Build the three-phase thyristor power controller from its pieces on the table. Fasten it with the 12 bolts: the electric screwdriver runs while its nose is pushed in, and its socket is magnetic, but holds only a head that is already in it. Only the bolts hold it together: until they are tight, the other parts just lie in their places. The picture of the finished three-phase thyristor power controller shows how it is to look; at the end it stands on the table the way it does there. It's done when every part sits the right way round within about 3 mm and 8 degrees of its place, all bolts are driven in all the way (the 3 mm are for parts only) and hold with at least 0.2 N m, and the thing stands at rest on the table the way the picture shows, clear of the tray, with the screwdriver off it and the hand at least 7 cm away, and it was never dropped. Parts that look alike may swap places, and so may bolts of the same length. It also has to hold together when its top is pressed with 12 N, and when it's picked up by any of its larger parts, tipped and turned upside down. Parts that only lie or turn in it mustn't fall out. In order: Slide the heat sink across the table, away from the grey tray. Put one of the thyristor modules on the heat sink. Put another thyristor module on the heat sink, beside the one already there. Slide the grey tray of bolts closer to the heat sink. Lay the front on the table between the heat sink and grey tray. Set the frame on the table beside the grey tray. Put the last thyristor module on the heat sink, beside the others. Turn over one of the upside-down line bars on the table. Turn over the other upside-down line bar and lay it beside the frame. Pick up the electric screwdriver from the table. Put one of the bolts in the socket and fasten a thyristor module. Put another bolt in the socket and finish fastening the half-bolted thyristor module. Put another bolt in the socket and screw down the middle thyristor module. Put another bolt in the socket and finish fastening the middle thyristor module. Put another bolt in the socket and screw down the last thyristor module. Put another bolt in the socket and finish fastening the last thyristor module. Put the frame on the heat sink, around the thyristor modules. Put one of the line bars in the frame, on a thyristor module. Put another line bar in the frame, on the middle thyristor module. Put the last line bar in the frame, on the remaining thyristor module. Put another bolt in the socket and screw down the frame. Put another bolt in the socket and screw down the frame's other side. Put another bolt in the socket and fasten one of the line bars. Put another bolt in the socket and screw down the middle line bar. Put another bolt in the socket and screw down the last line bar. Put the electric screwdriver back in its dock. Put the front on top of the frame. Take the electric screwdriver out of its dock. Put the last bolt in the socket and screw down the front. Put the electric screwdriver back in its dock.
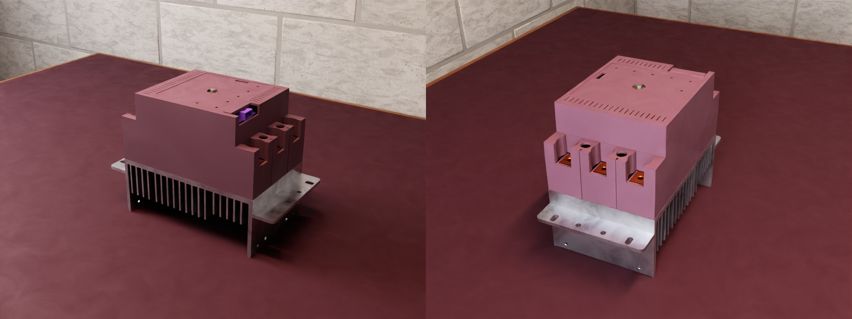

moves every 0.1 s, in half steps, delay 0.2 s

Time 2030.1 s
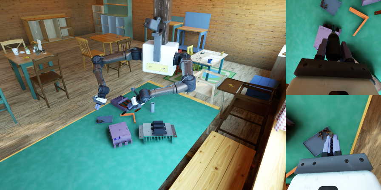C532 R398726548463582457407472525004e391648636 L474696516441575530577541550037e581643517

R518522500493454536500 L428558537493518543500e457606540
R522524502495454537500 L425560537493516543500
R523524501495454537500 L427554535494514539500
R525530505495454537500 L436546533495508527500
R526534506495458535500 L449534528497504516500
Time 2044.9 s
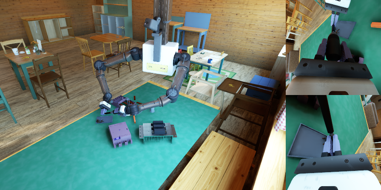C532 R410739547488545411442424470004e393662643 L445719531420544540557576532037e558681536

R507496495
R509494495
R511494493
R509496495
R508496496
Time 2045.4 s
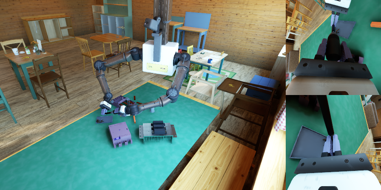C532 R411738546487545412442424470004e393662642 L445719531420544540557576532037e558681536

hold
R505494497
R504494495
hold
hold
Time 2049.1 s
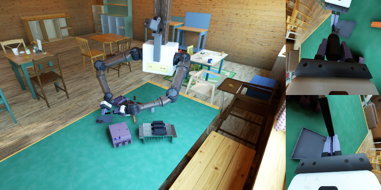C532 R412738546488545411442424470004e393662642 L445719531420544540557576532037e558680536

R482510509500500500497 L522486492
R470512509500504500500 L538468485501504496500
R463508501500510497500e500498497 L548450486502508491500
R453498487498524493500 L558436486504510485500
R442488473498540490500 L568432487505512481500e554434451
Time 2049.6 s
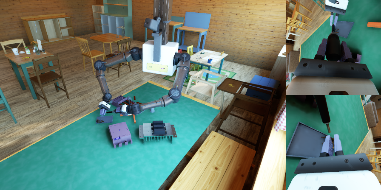C532 R408740547487545411442424470010e394663644 L449716530420544541558576531037e562680534

R439488470500550487500 L581434487505512475500
R441490474502550486500 L587438486503510471500
R446496484506550484500 L589446483499508470500
R450502492510550482500 L592450480497506469500e558422470
R461508497512548479500 L596456478494502466500
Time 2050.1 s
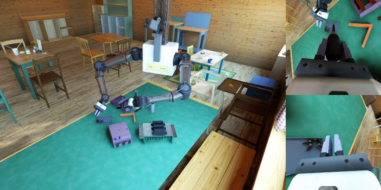C532 R393738541460548422427432496010e394663638 L470698527436558550576560526037e577663522

R470510501514546477500 L599458475491498464500
R484514507516544474500 L601466475489494463500
R491518514520540473500 L601470472488492464500e560426493
R503520515521538471500 L604472469485488464500
R514520517522536467500 L605474467481486463500
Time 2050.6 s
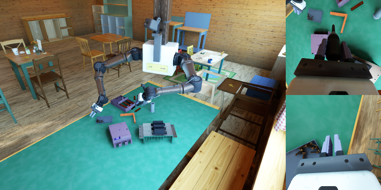C532 R385741542444566450418447521010e395661630 L495688521457579544590535524037e593644516

R527520517525532464500 L606478466478482464500e559434507
R536518517525528461500 L603480466477478465500
R544512513523524459500 L603480466476474467500
R552510512524520458500 L605482467474472465500e556448518
R558502512524516455500 L598492472474472468500
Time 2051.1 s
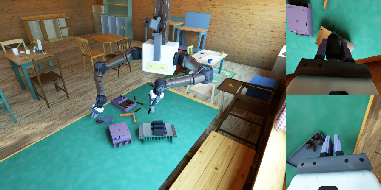C532 R391746546459589481413468537010e397660623 L521683513480595523593511534037e609627517

R565496510521514453500 L584508476476474475500
R560490506517510457500 L558522483484480484500
R552490507515506466500 L529528493492490491500
R532492503511502478500 L507522498
R513496500503502490500 L498510499
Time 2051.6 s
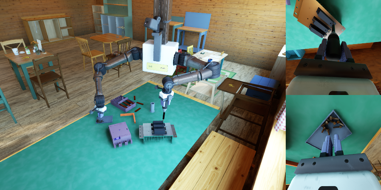C532 R406745548495600502411495544010e399660619 L542684508498600502585500553037e621619521

hold
R500502500500500500500
R500500500
hold
hold
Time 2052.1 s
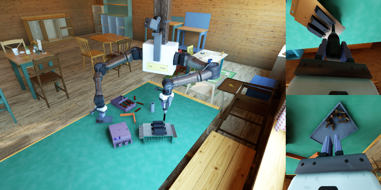C532 R409744549503600506411500545010e399660618 L542687508499600502585500553037e621621521

hold
hold
hold
hold
hold
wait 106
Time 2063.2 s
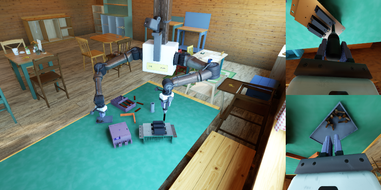C532 R409744549502600506411500545010e399660618 L542687507499600502585500553037e621621521

hold
hold
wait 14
R500508500 L500502500
R500520500 L500508500
R500534500 L503514500
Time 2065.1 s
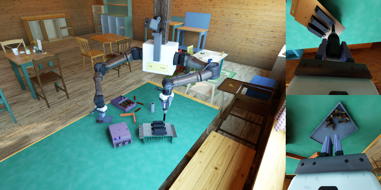C532 R409744549502600505411500545010e399660618 L542687507499600502585500553037e621621521

R499540502 L503516500e497502500
R499538502e508516491 L501512498
R497526500 L500504500
R498516496 L498498499497500500500
R500516497
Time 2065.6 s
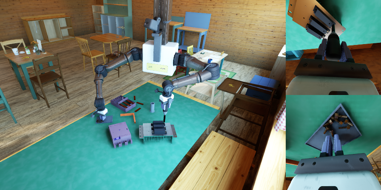C532 R409753549503600506411500545010e401665617 L542691508499600502585500553037e620622521

R501512498 L500498500500500500500
R500506500
L500498500
hold
hold
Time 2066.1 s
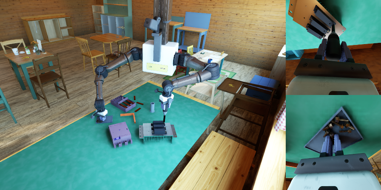C532 R409755549502600505411500545010e402666615 L542691507499600501585500553037e620621521

hold
hold
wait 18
L500498497
L498500496
L498504499
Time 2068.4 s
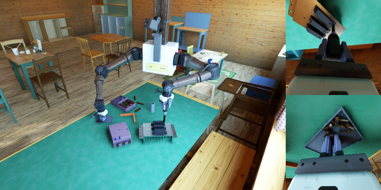C532 R409755549502600505411500545010e402666615 L542691508499600501585500553037e620621521

L500506500
L500508500
L500510500
hold
hold
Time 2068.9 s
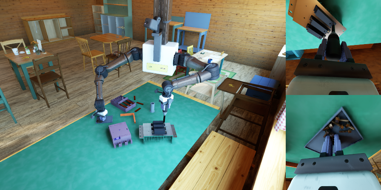C532 R409755549502600505411500545010e402666615 L542691507499600501585500553037e620622521

hold
hold
L500504503500500500500
L500498503
L502490501
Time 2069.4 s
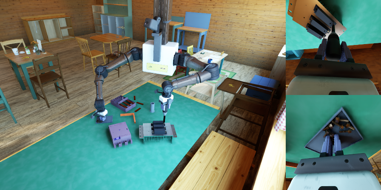C532 R409755549502600505411500545010e402666615 L542692507500600501585500553037e619622521

L502492501
hold
hold
hold
hold
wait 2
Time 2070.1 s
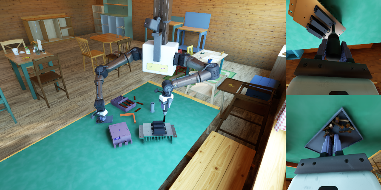C532 R409755549502600505411500545010e402666615 L542691507500600501585500553037e620621521

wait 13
L500500500
hold
L500502500
L500502500
L498504499
L498506499
L500510500
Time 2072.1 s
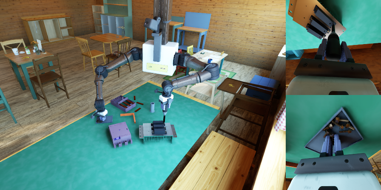C532 R409755549502600505411500545010e402666615 L542691507500600501585500553037e620622521

L502510501
hold
L500500500
hold
hold
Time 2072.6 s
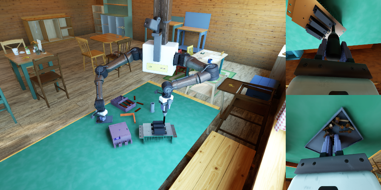C532 R409755549502600505411500545010e402666615 L542693507500600501585500553037e619623520

hold
R499502502500500500490
L500502500
L500508500
L500514500
L500514500
L498512499
hold
L500508500
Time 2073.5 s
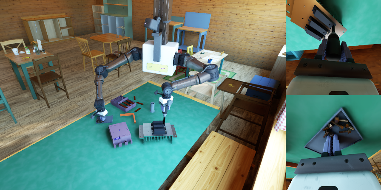C532 R409755549502600505411500545004e402666616 L542695507500600501585499553037e619624520

hold
L500508500
L499510502
hold
hold
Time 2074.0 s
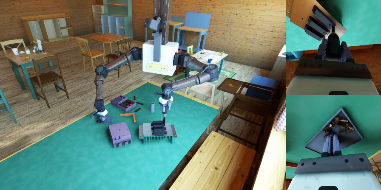C532 R409755549502600505411500545004e402666616 L542695507501600501585499553037e619624520

R502494501
R500478500 L500508500
R498452499
R497430500
R499440502 L499510502
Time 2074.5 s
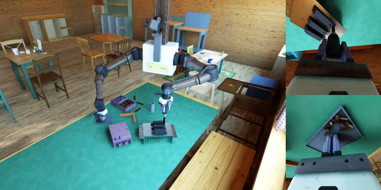C532 R409753549502600505411500545004e402665616 L542696507500600501585499553037e618624520

R500472500
hold
hold
R499500502
L499510502
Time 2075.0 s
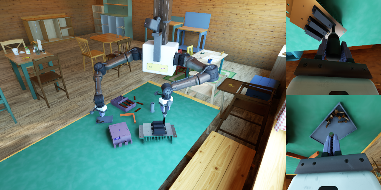C532 R409743549502600505411500545004e399660619 L542696507500600501585499553037e618625520

hold
hold
hold
hold
hold
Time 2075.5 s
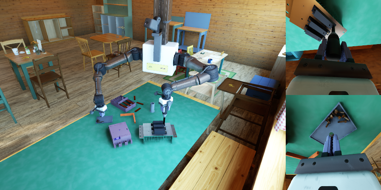C532 R409743549502600505411500545004e399660619 L542696507501600501585499553037e618625520

hold
L499510502
hold
hold
hold
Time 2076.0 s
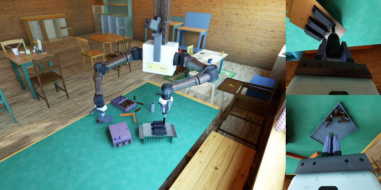C532 R409743549502600505411500545004e399660619 L542697507501600501585499553037e618625520

hold
hold
hold
L500508500
hold
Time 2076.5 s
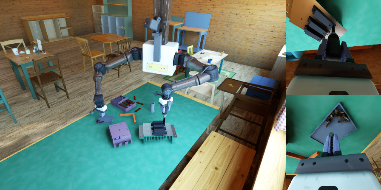C532 R409743549502600505411500545004e399660619 L542697507501600501585499553037e618625520

L499508502
hold
hold
hold
L497508500
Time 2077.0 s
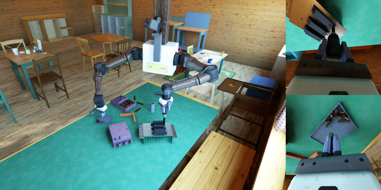C532 R409743549502600505411500545004e399660619 L542697507500600501585499553037e618625520

hold
hold
L499508502
hold
hold
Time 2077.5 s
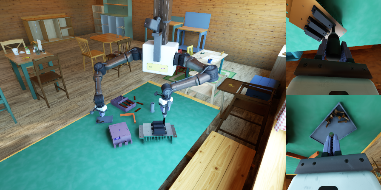C532 R409743549502600505411500545004e399660619 L542697507501600501585499553037e618625520

hold
hold
hold
hold
hold
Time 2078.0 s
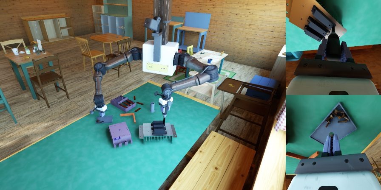C532 R409743549502600505411500545004e399660619 L542697507501600501585499553037e618625520

hold
hold
hold
hold
hold
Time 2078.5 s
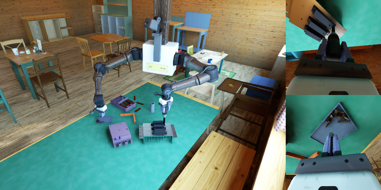C532 R409743549502600505411500545004e399660619 L542697507501600501585499553037e618625520

hold
hold
hold
hold
hold
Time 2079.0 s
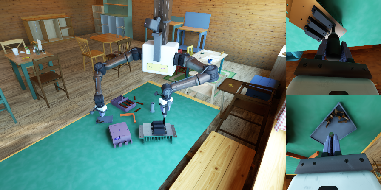C532 R409743549502600505411500545004e399660619 L542697507501600501585499553037e618625520

hold
hold
hold
hold
hold
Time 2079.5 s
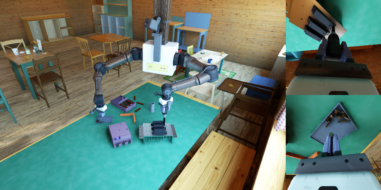C532 R409743549502600505411500545004e399660619 L542697507501600501585499553037e618625520

hold
hold
hold
hold
hold
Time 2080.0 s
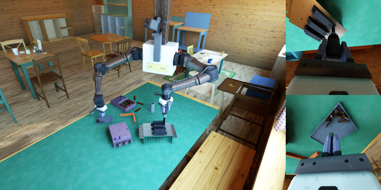C532 R409743549502600505411500545004e399660619 L542697507501600501585499553037e618625520

hold
hold
hold
hold
hold
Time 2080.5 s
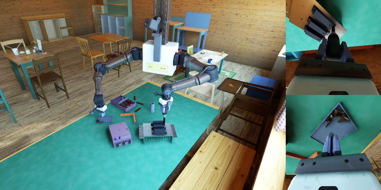C532 R409743549502600505411500545004e399660619 L542697507501600501585499553037e618625520

hold
hold
hold
hold
hold
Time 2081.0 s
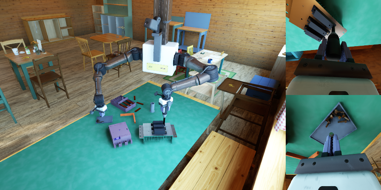C532 R409743549502600505411500545004e399660619 L542697507501600501585499553037e618625520

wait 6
R497500503500498503500 L500502500
R489500507498494509500 L500486500
R481500510496488517500 L497462500500500503500
R477502512492482525500 L496432502e508464506
R477502509490478528500 L479430503504504508500
R475502508490476528500 L443468510507510519500
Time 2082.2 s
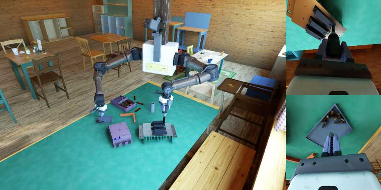C532 R406743550493600503409493540004e398659620 L542692508500600501585499553037e619624520

R475502508490476528500 L414514519512516526500
R476500506488474527500 L400534526513518531500e452540483
R480498502487474525500 L399538525513518534500
R484498500487474525500 L400536524512518536500
R490498500487474525500 L401536522512518536500
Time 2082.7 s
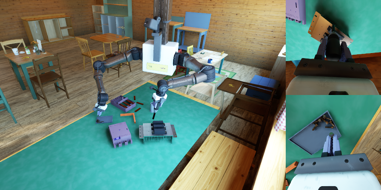C532 R400744552470595489406472520004e396657624 L524690512480597511589513543037e613625519

R493496499487474525500 L398534522511516537500e448560493
R495494496486472523500e494500513 L396534523508516538500
R499494494486472523500 L394534524508516538500
R504490493486472523500 L393532526506516539500
R509494495485472521500 L395534527506514539500
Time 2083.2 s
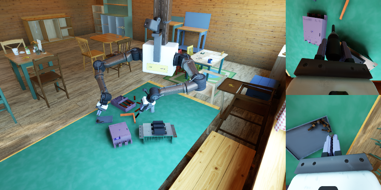C532 R398743552456585471411455504004e394658629 L500699517456587523588536533037e600641516

R514494496485472521500 L399532528505512541500e437582520
R517494496486472520500 L399532525504512539500
R521492494485470518500 L397532524504512539500
R524492496485470518500 L397534527502510541500
R527494499485470518500 L403534529502508535500e424580551
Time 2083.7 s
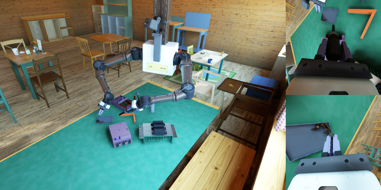C532 R400741550451570449422438489004e394659632 L473707524433566535574562525037e583662521

R533494498485470518500 L419532526502504525500
R534494497486472517500 L437526520500502516500
R529496496487478513500 L458520517
R521500499491484508500 L474514512
R510500500496492505500 L488504505
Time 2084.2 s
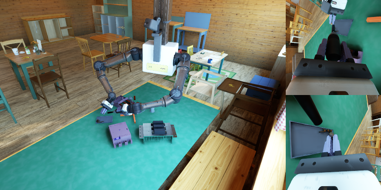C532 R409739550458553426439423479004e394662636 L449716531421546541557579521037e565680533

hold
L498498499
L500500500502500501500
hold
L500498500
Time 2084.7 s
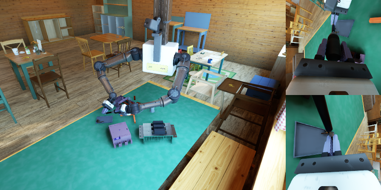C532 R411739550460550423443421479004e394663637 L447717532421546540557579521037e561681535

hold
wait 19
R503498497500500500504
R509494495
R512492495
R508494496
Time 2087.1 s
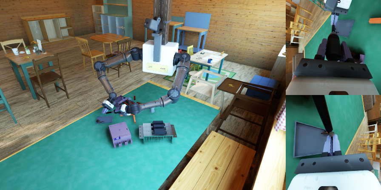C532 R411739550460550423443421479004e394663637 L447717532421545541557579522037e561682535

hold
hold
hold
R500500500
hold
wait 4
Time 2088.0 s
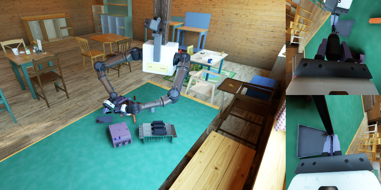C532 R412738549460550423443421479004e394663636 L447717532421545541557579522037e561682535

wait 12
R503498500
R507498498
R508498496
R507496495
R509494495
R511494493
R511494493
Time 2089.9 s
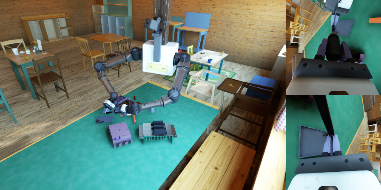C532 R414737549460550423443421479004e395663636 L447717531421545541557579522037e561681535

R509492495
hold
hold
hold
hold
